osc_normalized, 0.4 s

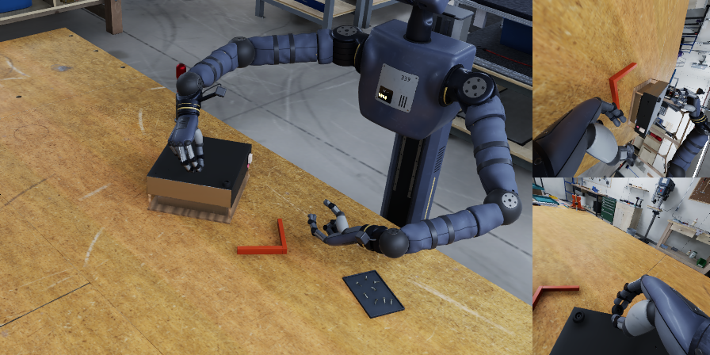R 681 -243 169, -7 37 -93, 94 33 6, 15, tips 15 32 124, 24 62 125, 6 62 126, -10 43 56, -22 42 50. L 535 72 111, -26 -92 30, -43 39 81, 40, tips 15 -19 125, 23 -74 125, 7 -75 126, -10 -40 66, -21 -39 59. Base. Camera 1741 876 1152, -64 -53 -55, -67 74 6

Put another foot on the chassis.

[0.215, -0.464, -0.041, -0.411, -0.057, -0.082, 0.99, 0.000, 0.000, 0.000, 0.000, 0.000, 0.000, 0.000, 0.000, 0.000, 0.000, 0.000, 0.000, 0.000, 0.000, 0.000, -0.101, 0.113, -0.045, 0.135, -0.370, -0.224, 0.16, 0.000, 0.000, 0.000, 0.000, 0.000, 0.000, 0.000, 0.000, 0.000, 0.000, 0.000, 0.000, 0.000, 0.000, 0.000, 0.000, 0.000, 0.000]
